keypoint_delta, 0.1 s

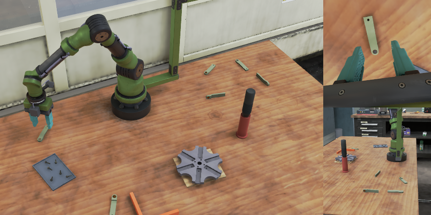R -430 1221 1221, 1 100 0, 98 -1 -19, 50. Camera 1290, 2 68 74, 100 -3 0

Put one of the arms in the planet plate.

R494511503498500499498500497
